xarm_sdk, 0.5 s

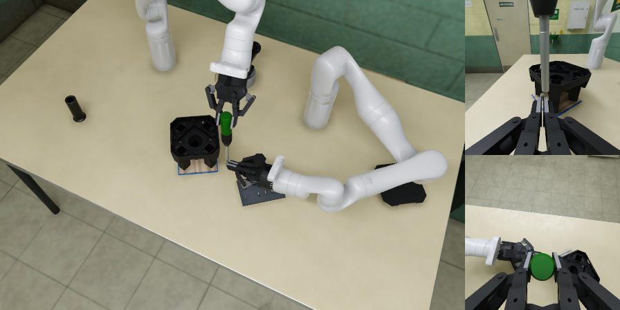R 443 146 1123, 50 8 -86, 14 -99 -1, 31. L 447 172 891, 0 -98 -20, -100 0 -1, 2. Camera 1017 433 1987, -47 -22 -85, -43 90 1
right.set_servo_cartesian([443.2, 145.9, 1123.3, -179.5, -30.4, 7.6])
right.set_gripper_position(304)
left.set_servo_cartesian([447.0, 172.2, 891.1, -176.6, -78.4, -93.5])
left.set_gripper_position(17)

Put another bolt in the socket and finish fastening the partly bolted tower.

right.set_servo_cartesian([443.1, 145.8, 1123.8, -179.5, -30.4, 7.6])
right.set_gripper_position(0)
left.set_servo_cartesian([444.5, 170.9, 892.9, -176.8, -78.4, -93.3])
left.set_gripper_position(0)
